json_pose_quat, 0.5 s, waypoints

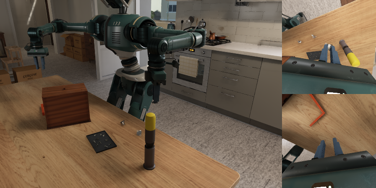R 483 -264 232, 1 -1 -100, 76 -65 1, 26. L 312 567 239, 0 0 -100, 54 84 0, 10. Base. Camera 895 1104 577, -63 -68 -38, -73 68 1
{"right": {"position": [0.483, -0.264, 0.232], "rotation": [0.005, 0.909, 0.416, 0.002], "gripper": 0.026}, "left": {"position": [0.312, 0.567, 0.239], "rotation": [0.002, -0.281, -0.960, 0.000], "gripper": 0.010}, "base": [0.000, 0.000, 0.000]}

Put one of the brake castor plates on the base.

{"right": {"position": [0.483, -0.264, 0.231]}, "left": {"position": [0.393, 0.395, 0.249], "rotation": [0.004, -0.479, -0.878, 0.001], "gripper": 0.000}}
